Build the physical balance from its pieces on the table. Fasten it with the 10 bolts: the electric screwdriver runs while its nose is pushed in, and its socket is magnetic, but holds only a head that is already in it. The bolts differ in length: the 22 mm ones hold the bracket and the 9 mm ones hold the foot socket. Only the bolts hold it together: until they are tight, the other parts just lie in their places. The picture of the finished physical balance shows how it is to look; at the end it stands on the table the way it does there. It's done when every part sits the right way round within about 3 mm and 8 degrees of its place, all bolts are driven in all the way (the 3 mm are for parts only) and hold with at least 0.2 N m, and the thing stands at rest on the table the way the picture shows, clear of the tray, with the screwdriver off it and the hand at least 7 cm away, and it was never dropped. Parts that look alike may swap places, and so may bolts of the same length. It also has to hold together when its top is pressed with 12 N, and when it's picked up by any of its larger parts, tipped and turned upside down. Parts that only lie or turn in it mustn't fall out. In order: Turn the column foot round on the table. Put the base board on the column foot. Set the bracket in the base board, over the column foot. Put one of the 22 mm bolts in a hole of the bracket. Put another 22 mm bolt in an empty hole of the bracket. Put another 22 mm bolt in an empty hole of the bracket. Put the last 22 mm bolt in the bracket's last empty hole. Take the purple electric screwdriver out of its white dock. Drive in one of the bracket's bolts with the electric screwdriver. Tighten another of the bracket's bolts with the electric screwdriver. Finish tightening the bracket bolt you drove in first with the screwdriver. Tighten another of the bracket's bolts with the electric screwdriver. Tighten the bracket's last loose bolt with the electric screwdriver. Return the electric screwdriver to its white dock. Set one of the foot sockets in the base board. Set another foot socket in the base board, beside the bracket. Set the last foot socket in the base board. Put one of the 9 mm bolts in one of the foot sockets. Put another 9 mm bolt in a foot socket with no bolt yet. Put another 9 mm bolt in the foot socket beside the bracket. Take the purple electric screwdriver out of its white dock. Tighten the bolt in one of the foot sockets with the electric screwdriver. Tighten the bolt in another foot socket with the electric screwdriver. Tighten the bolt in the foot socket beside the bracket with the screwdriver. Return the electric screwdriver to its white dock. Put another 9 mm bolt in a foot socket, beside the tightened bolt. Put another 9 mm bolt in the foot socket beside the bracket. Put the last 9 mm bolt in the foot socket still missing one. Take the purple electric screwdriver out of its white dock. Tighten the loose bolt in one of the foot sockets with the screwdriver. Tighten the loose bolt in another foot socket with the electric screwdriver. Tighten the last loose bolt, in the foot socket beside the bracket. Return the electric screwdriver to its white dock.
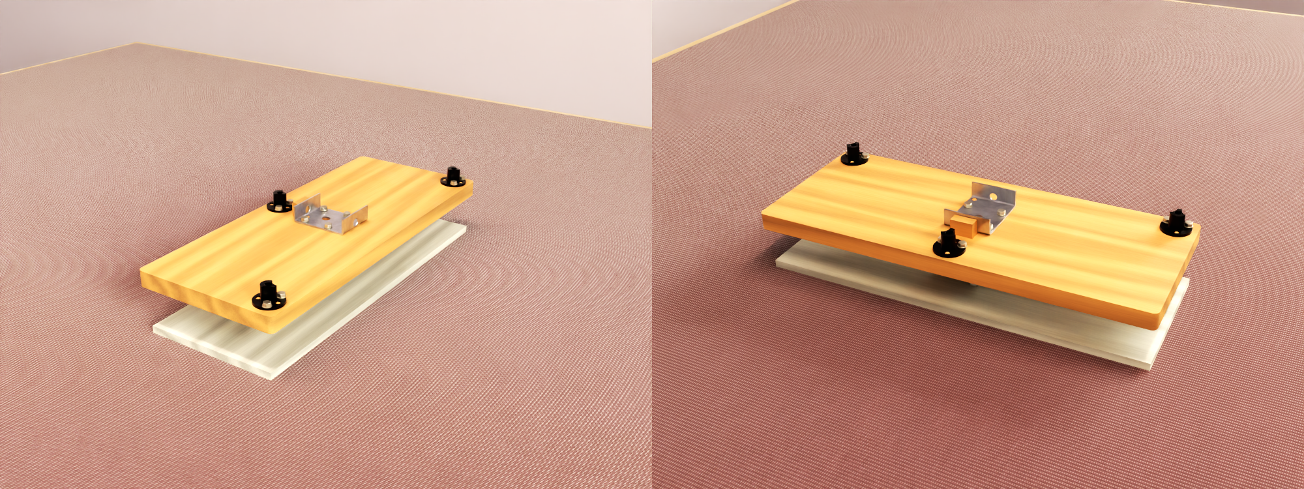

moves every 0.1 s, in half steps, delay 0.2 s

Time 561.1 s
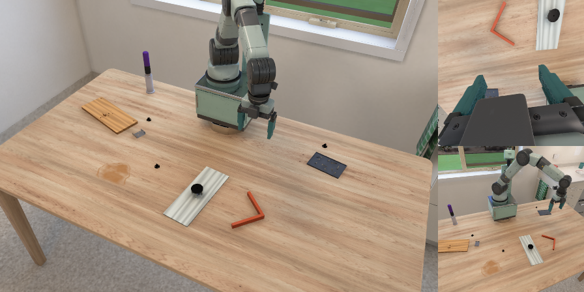C542 R531703497500600500410500544094e516621574

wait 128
R490504502500500500472
R469510504
R444522508
R423534511
R413546512
R410554513
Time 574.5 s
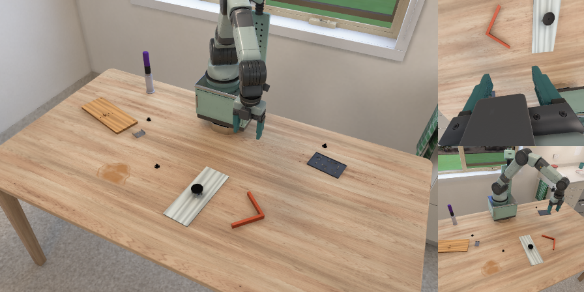C542 R523706499500600500410500544066e513620575

R414562514
R418568512
R424576512
R430582512
R438588511
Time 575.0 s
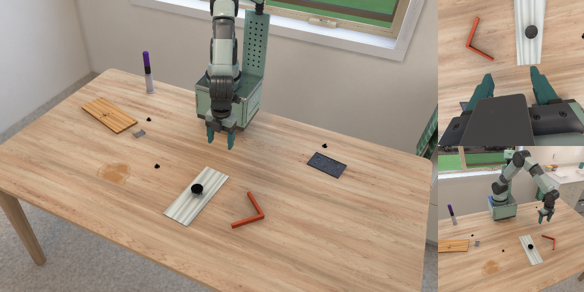C542 R501722502500600500410500544066e504621573

R444592508
R451596506
R458600505
R466604504
R475604504
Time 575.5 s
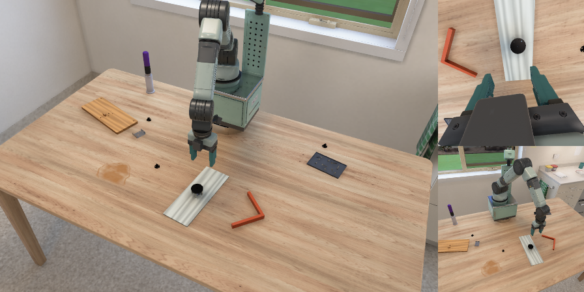C542 R486746504500600500410500544066e496630563

R482604502
R489594501
R493580502
R499560501
R500536500
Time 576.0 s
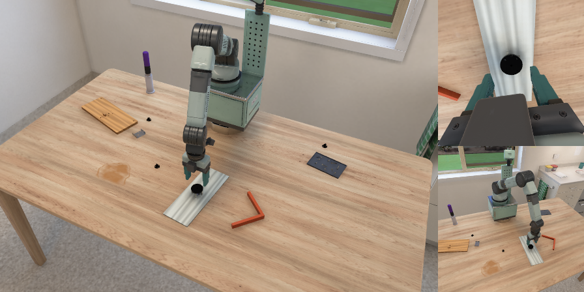C542 R480772505500600500410500544066e490645551

R500516500
hold
hold
hold
hold
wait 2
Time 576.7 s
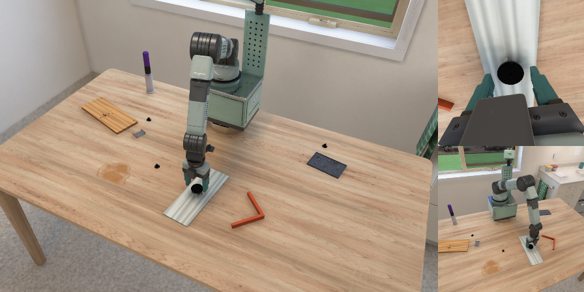C542 R480779505500600500410500544066e489651548

hold
hold
R501508499
R500516497
R500518497
R499514499
R500508500
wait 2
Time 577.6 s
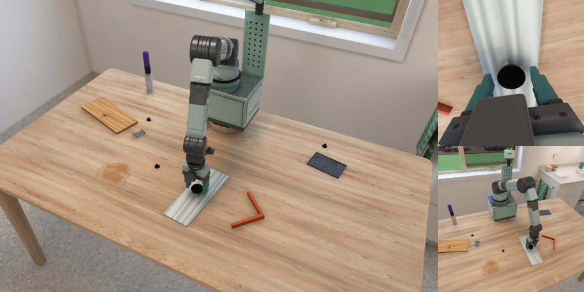C542 R480782504500600500410500544066e489654546

R500500500500500500460
R500500500500500500460
R500500500500500500460
hold
R500500500500500500460
R500500500500500500490
R500500500500500500490
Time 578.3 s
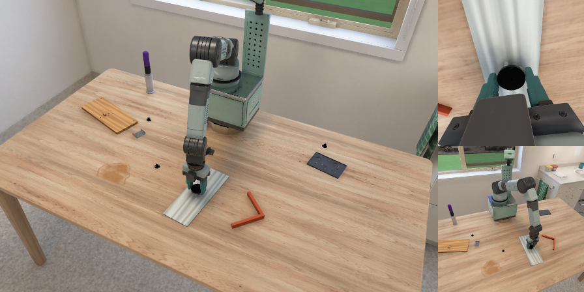C542 R480782504500600500410500544048e489654546

R500500500500500500490
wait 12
R500498500500498500500
R501490501500494500500
R500488503500484500500
R500490503500476500500
R502494504500470500500
R503494506500468500500
R500496506500468500500
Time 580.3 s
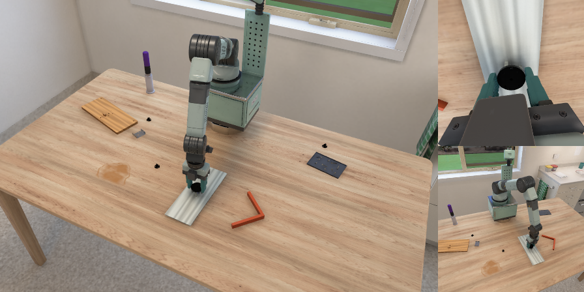C542 R480781505500600500406500535048e488653547

R502498504500468500500
R502498504500470500500
R502498504500470500500
R502498504500468500500
R502500504500468500500
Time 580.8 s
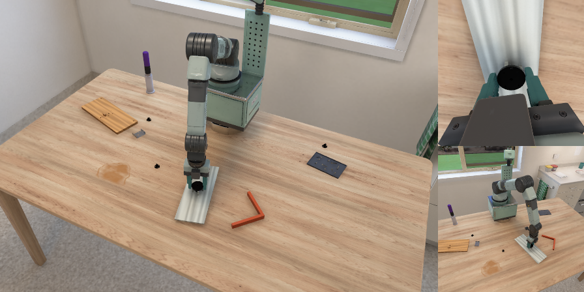C542 R480780506500600500400500506048e486652548

R499500504500468500500
R500500506500468500500
R500500506500468500500
R502500504500470500500
R502500504500470500500
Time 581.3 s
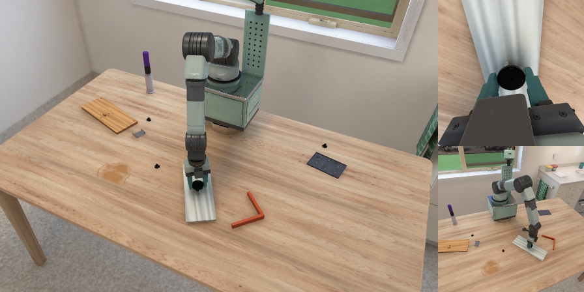C542 R481780507500600500403500477048e483652549

R502500504500468500500
R502500504500468497500
R502502504501470499500
R499504504500474500500
R501504501500480500500
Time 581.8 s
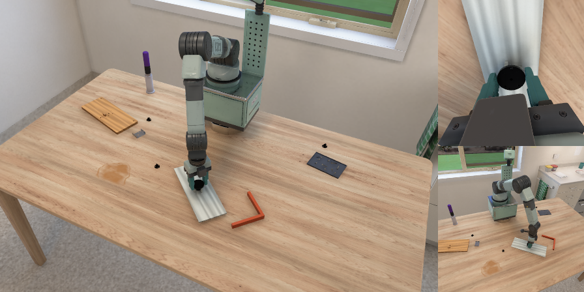C542 R481781509501600500414500450048e480652550

R500504503500490500500
R500502500500496500500
hold
R500498500
hold
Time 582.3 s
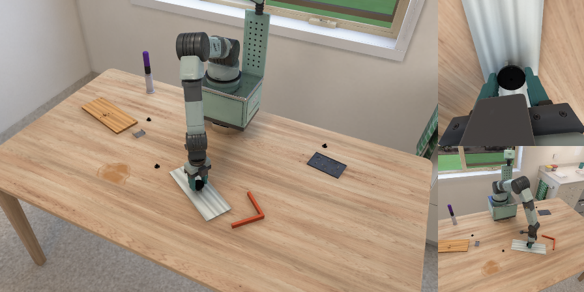C542 R481782509501600500422501437048e478653550

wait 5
R500502500
R500504500
R500506500
hold
R500500500
hold
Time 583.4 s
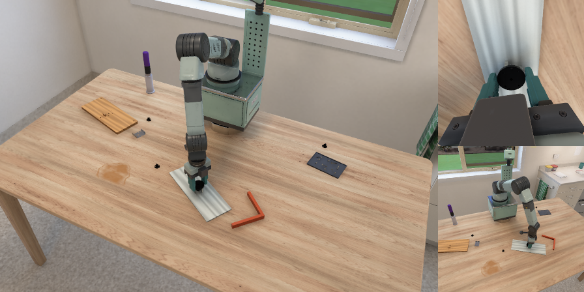C542 R481782509501600500422501437048e478653550

hold
hold
hold
hold
R500500500500500500518
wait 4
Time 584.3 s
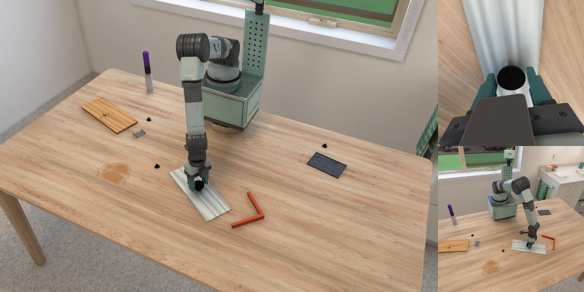C542 R481782509501600500422500437062e478653550

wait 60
R500494500
R499478501
R490458508500502500500
R471444525500508500500
R451442545500514500493
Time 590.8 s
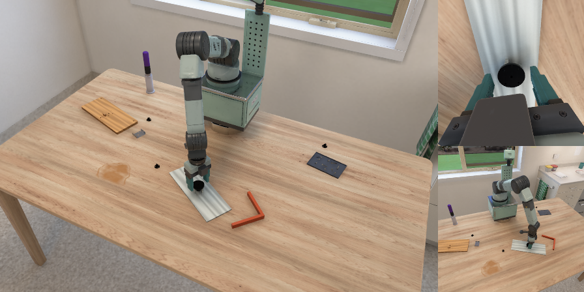C542 R481780510501600500422500437066e478652551

R438448559500520500500
R431460567500522500487
R425470573500524500500
R424476574500526500495
R426480576501528499500
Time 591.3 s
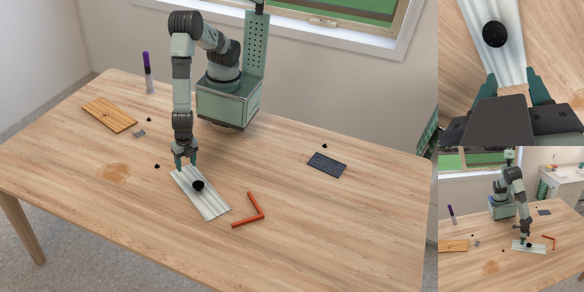C542 R466767523500600499413500450053e472639563

R423482581503530500495
R424486580501528501500
R423488579500530500495
R424492577500530500500
R421492577500532500500
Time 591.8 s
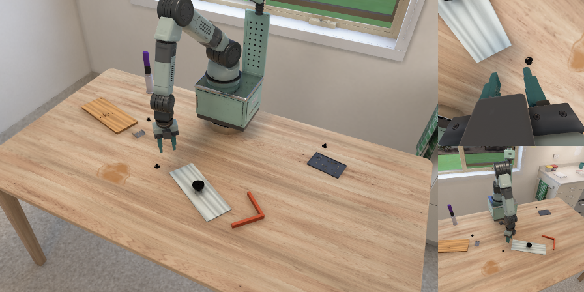C542 R447762543500600500403500474038e462631577

R421496574501532501500
R420498573501532501500
R418500572500530500500
R417502573500530500503
R418504569500528500500
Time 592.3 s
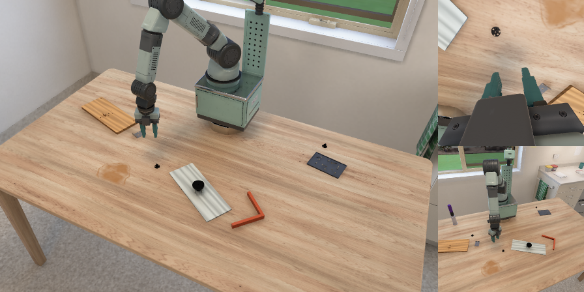C542 R426760563500600500400500503038e452630591

R420506570500528500500
R418508574500528500495
R421508572501526501500
R421510572501524501500
R420512573500524500506
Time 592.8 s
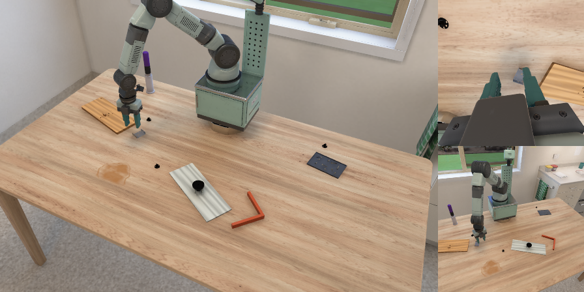C542 R404762581500600499404501528041e442634604

R424512574500524500500
R424514577500524500500
R424516577501522501500
R426520578501520501500
R427522580500520500500
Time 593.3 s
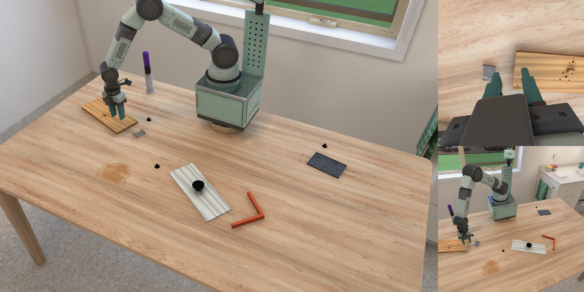C542 R384765601501600500412501548037e432641615

R431526581500520500500
R434530581500518500500
R438538579501516501500
R447546570500514503500
R461548551499510501500
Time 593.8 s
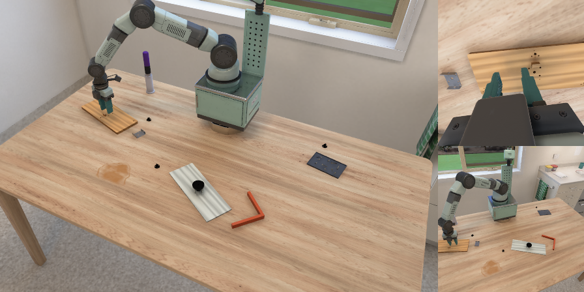C542 R366772622501600500422501562037e424654626

R479546529500506500500
R492536509
R497520500
hold
R500500500
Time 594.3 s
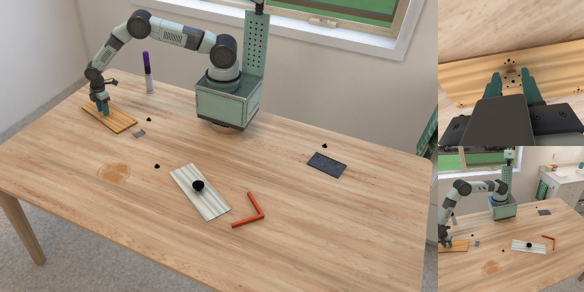C542 R359783631501600500426501567037e418668632

hold
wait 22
R500504500
R500512500
R501518499
R501518499
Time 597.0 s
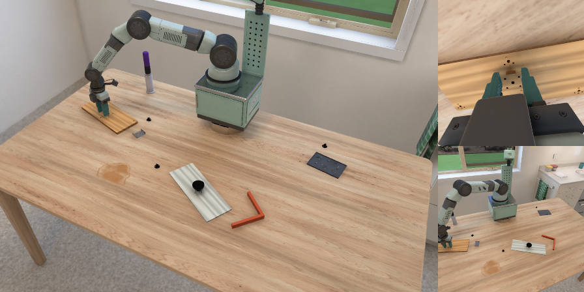C542 R359783631500600500426500567037e418669632

R500512500
hold
hold
R500500500500500500464
hold
hold
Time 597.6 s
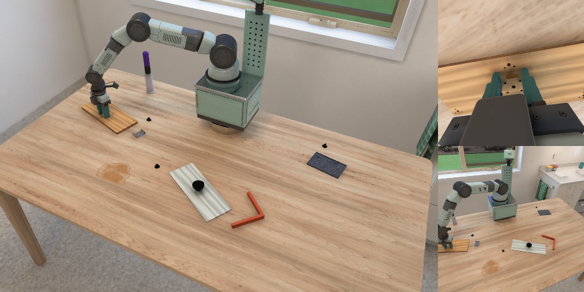C542 R359787631500600500426500567037e417671632

hold
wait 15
R500496500
R501480499
R503462494
R513444480500502500500
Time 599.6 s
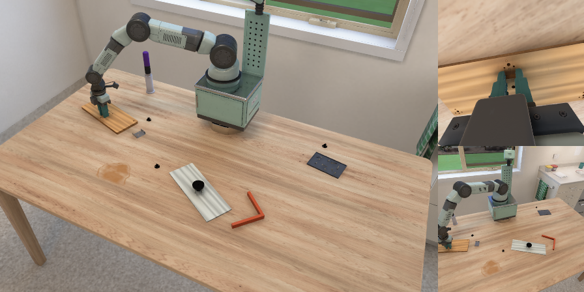C542 R359787631500600500426500567018e417671632

R528436461
R540438444500502500500
R551450433501502499500
R556460427501502499500
R559468427500504497500
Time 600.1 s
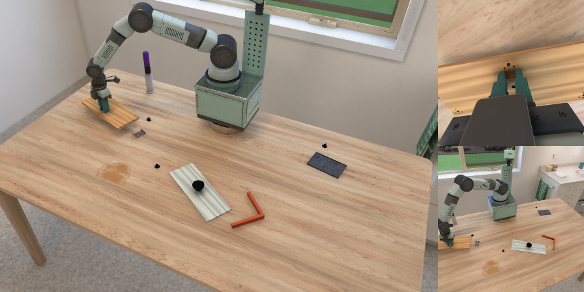C542 R364774624500600500427500568018e422658628

R565472426
R566476430500502500500
R566478430500502500500
R568480429501504499500
R570482429500504497500
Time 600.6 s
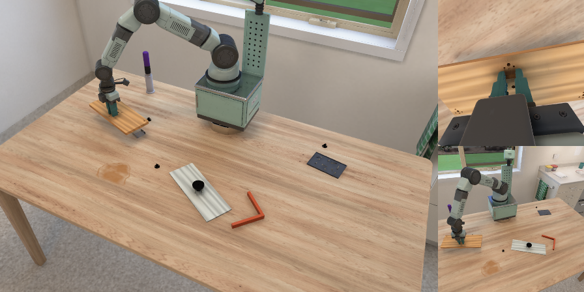C542 R380766605500600500429500570018e430644616

R575484430500504497500
R573484434500504500500
R576486434
R578488438501504499500
R582492440500504497500
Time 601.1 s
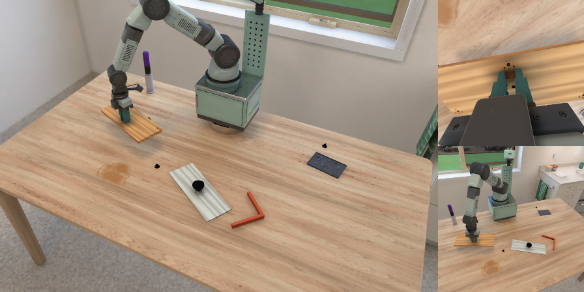C542 R399762586500600500431500573018e441635603

R579492443499504499500
R579492443500504500500
R582492442501504499500
R584494447500504497500
R585496448500504497500
